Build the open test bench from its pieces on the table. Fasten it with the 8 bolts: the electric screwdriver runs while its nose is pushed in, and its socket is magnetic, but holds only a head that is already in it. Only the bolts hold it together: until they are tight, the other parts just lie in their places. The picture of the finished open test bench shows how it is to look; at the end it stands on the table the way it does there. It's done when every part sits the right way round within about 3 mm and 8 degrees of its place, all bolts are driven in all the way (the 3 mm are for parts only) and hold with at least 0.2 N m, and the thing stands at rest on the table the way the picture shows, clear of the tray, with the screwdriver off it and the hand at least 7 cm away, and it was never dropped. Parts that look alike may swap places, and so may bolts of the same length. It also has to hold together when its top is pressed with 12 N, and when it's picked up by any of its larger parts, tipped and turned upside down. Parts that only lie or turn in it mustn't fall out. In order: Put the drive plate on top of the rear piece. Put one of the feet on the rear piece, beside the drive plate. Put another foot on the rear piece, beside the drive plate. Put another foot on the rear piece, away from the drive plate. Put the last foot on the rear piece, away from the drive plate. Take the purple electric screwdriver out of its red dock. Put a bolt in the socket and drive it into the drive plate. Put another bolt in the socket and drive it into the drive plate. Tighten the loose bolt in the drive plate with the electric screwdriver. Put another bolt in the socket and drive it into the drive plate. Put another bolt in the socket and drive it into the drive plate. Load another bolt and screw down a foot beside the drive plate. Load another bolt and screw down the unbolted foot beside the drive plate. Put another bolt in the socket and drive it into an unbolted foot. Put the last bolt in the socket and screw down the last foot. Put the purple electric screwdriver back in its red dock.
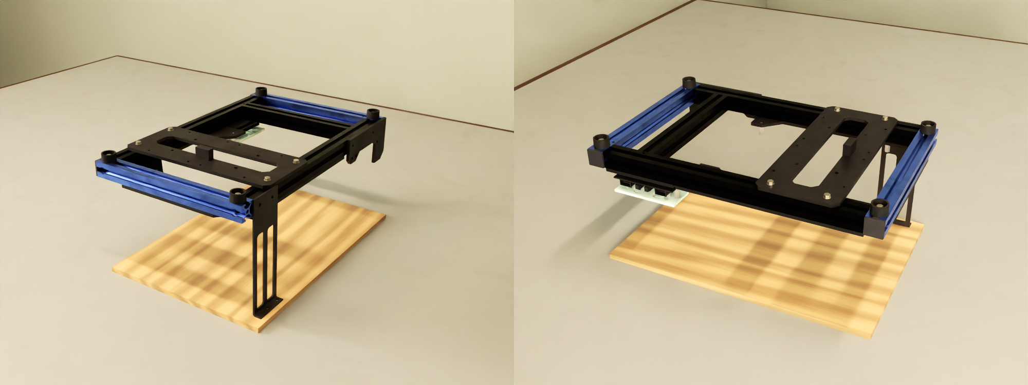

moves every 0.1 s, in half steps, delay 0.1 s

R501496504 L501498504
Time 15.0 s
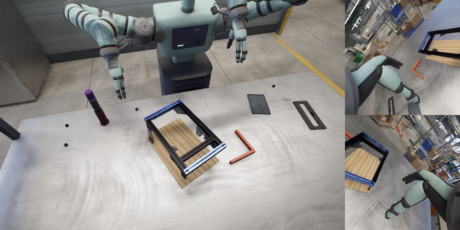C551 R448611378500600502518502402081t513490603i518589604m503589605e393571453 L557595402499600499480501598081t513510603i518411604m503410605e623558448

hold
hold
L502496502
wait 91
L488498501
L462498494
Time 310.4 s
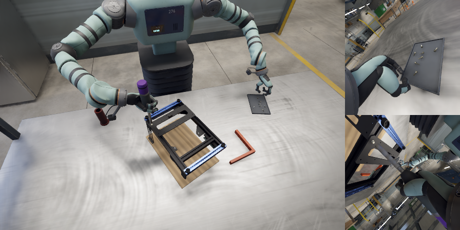C551 R482616349581520444553519583000t531555586i516528562m505527562e388594408 L622681432490599488427501568006t515473590i515448592m506463562e608617524

Rm499513485
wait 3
Rm500513485
hold
hold
Rm501513485
hold
hold
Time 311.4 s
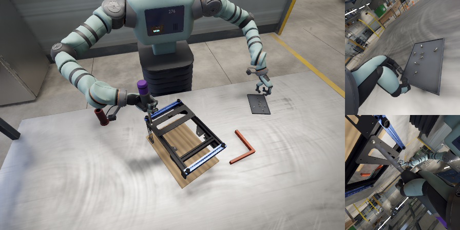C551 R482616349581520444553519583000t531555586i516528562m504527562e388594408 L622681432490599488427501568006t515473590i515448592m506463562e608617524

hold
hold
hold
hold
Rt497507495
hold
hold
hold
hold
hold
hold
hold
Rm499513485
hold
hold
Rt498506497
Rm500513485
hold
hold
hold
Rm501513485
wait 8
Rm500513485
hold
Rt498507495
hold
hold
hold
hold
Rm499513485
Rt497506496
hold
Rt497506497
hold
hold
hold
Rm501513485
hold
hold
hold
hold
hold
hold
Rt498507496
hold
hold
hold
hold
hold
hold
hold
Rm499513485
hold
Rt497507495
hold
hold
hold
Rm501513485
Rt498507496
hold
hold
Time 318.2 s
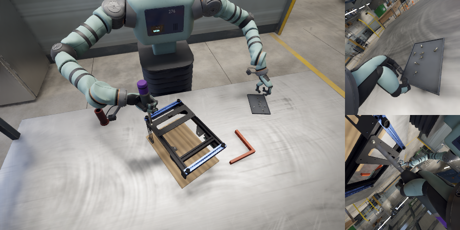C551 R482616349581520444553519583000t531555586i516528562m505527562e388594408 L622681432490599488427501568006t515473590i515448592m506463562e608617524

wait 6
L498498500500498500500
L496500499500496500500
L493502497500494500500
Rm499513486 L491502498500494500500
L491502496500494500500
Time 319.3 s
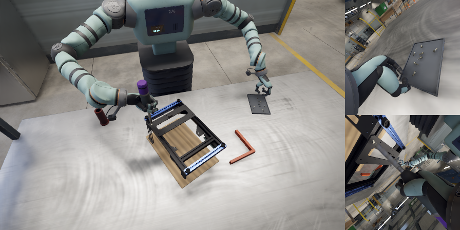C551 R482616349581520444553519583000t531555586i516528562m505527562e388594408 L622682432490599487425501566006t515473590i515448592m506463562e607619524

L490504494500492500500
L493504495500492500500
Ri501509480 L491504496500492500500
L491502496500492498500
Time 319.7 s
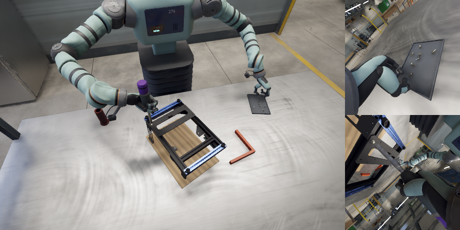C551 R482616349581520444553519583000t531555586i516528562m504527562e388594408 L620683430491599487422501562006t515473590i515448592m506463562e605623522

Rm501513485 L491502496500494498500
L493504497500494500500
L496506499
Rt497507496 L498506500500498500500
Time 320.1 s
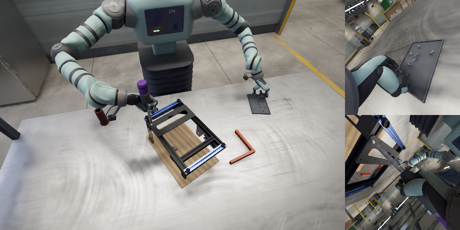C551 R482616349581520444553519583000t531555586i516528562m505527562e388594408 L618684429492599487419501558006t515473590i515448592m506463562e603626521

Ri502509480 L498506502
L498504502
L500496502
Rm500512485
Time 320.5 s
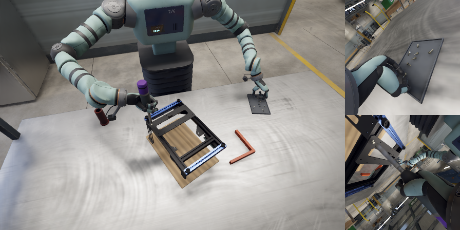C551 R482616349581520444553519583000t530555586i516528562m505527562e388594408 L618686429492599487418501557005t515473590i515448591m506463562e602628520

hold
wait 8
Lt500498500i500501500
Rt498508495 L498498500
L498500500t501495498i501504498m500500499
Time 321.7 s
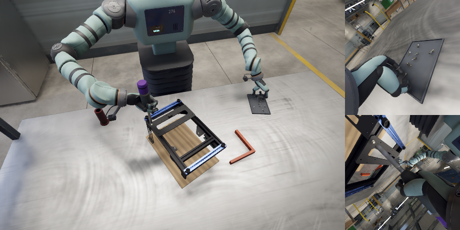C551 R482616349581520444553519583000t530555586i516528562m505527562e388594408 L618686429492599487418501557005t515473590i515448592m506463562e602627520

L498502500t501494497i501505497m500500497
L498502502i501505498
Lt500497499m500500497
Rt498507495 Lt500498500m500500497
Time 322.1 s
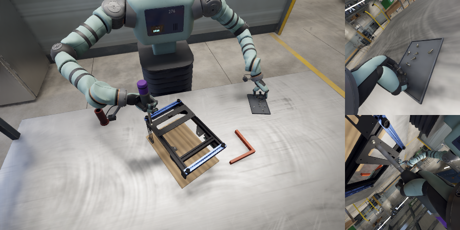C551 R482616349581520444553519583000t531555586i516528562m505527562e388594408 L618686428492599487418501557000t515467588i516453589m506463559e602628520

Lt500498500i500502500
Lt500497500m500500497
Li500503500
Lm500500498
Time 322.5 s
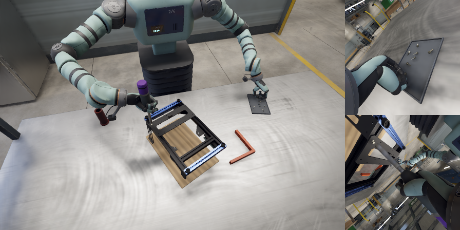C551 R482616349581520444553519583000t531555585i516528562m505527562e388594408 L618686429492599487418501557000t515466588i516454589m506463556e602628520

Ri502509481 Lt500497499m500500498
Lt500496499i500504499
Rm500512484 Lm500499498
hold
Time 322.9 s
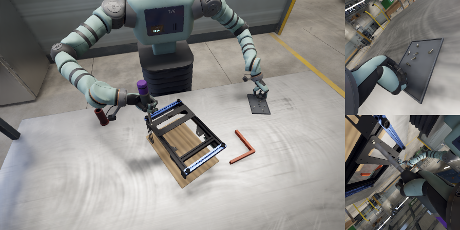C551 R482616349581520444553519583000t531555585i516528562m505527562e388594408 L618686429492599487418501557000t515466589i516454590m506463554e602628520

Li501504498
hold
hold
hold
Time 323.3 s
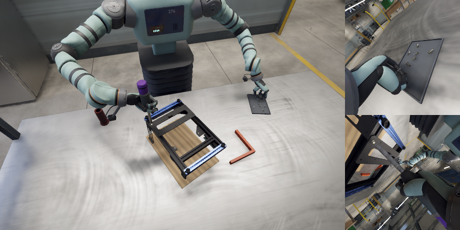C551 R482616349581520444553519583000t531555585i516528562m505527561e388594408 L618686429492599487418501557000t515466589i516454590m506462552e602628520

hold
hold
L500496500t500497499i500503499
L500486500t500498499
Rt497507496m500513485 L500478502i500502499
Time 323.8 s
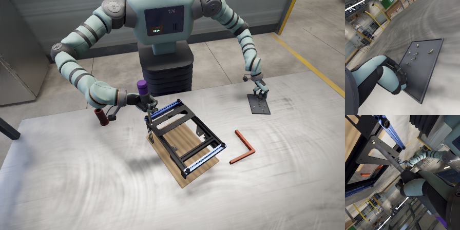C551 R482616349581520444553519583000t531555585i516528562m505527561e388594408 L618686428492599487418501557000t515465589i516454591m506462552e602628520

L501482504m500500501
hold
Lt500498500m500500502
L498498500
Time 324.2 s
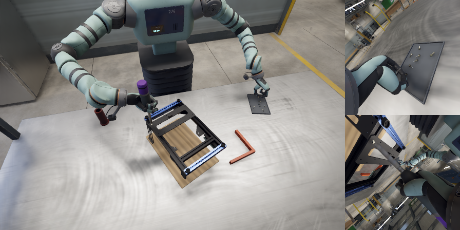C551 R482616349581520444553519583000t531555585i516528562m505527561e388594408 L618683429492599487418501557000t515466589i516454591m506462553e603626521

Lm500501502
hold
hold
R498494502 L494492499496502501500
R498490502 L489484496494504501500
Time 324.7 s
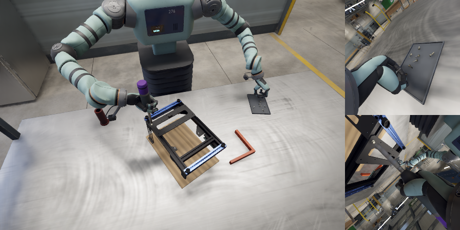C551 R482616349581520444553519583000t531555585i516528562m505527561e388594408 L618683428492599487418501557000t515465590i516454591m506463555e603627521

R497486503 L479476486490508502500
R497482503500500500500i502509480 L464470477484512503500
R497476505502500498500 L454468469483514506500
R495472507505502495500 L449468466485514505500m500500501
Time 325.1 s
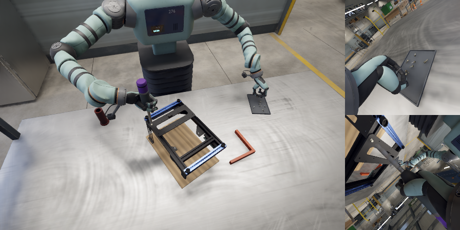C551 R482614349581520444553519583000t531555585i516528562m505527561e388593408 L613679425489597480421504562000t515465590i516454591m506463555e603626521

R494474510508504492500 L447470463485514505500
R495478513510504488500 L444470461487512505500
R494480518513504485500 L443470464489510505500
R492482518515504482500t498506496 L443470466489508505500e494518473
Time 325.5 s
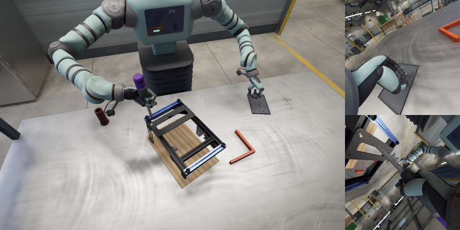C551 R481610351581518443555512583000t531555585i516528562m505527561e386593410 L603674417484595472427508568000t515465590i516454591m506463556e601629518

R492486518515504482500 L441472466489508505500
R492488520515504482500 L438474469491508504500
R492492520515504482500 L436476471491508504500
R494494520515504482500 L436474471491508504500
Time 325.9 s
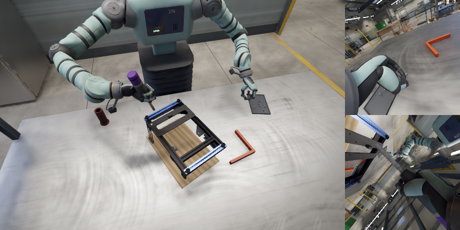C551 R480607354581513442558496581000t531555585i516528562m505527561e382598414 L590668409479592466431511572000t515465590i516454591m506463556e599634512

R494494518514506480500 L435476476491508504500
R494494518514506480500 L432478480491508504500
R492496520515504482500 L433476484493508504500e481520471
R495498522516504482500 L431476487493508506500
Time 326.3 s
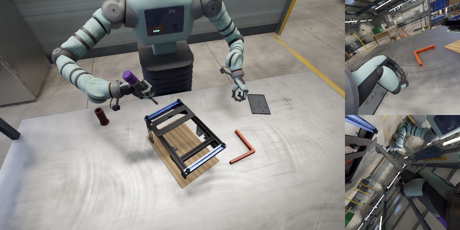C551 R478607358580507440560476576000t531555585i516528562m505527561e380604418 L573663402474588460436515575000t515465590i516454591m506463556e594641506

R494500520516504482500 L430478489491508506500
R494502518515506482500 L431480493491508504500
R494502520515506482500m499513486 L430480497493508504500
R494504520515506482500 L429482502493508506500e469520480
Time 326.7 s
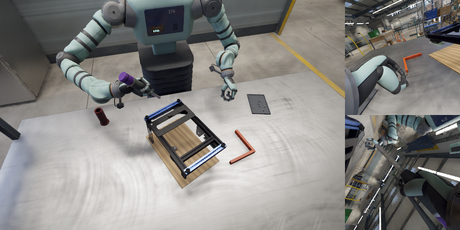C551 R476608362578504438558459570000t531555585i516528562m505527561e378612423 L558658399468585457440517578000t515465590i516454591m506463556e588646501

R494506520515504482500 L429482504493506506500
R494508520515504482500 L428482506495506503500
R494508520514506480500m500513485 L426484508497504503500
R494510520515506482500 L427486512497502503500t501499499e451520484
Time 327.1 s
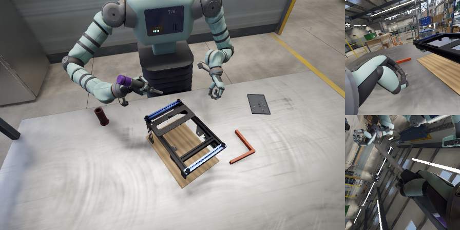C551 R475610366576500435554443563000t531555585i516528562m504527562e378620430 L542655399464582455443519580000t515465590i516454591m506463556e579651497

R494512520515504482500 L427486514498502502500
R496514519515504482500m501513485 L430484516
R496516519515506482500 L427484514
R494520520515506482500 L427486512
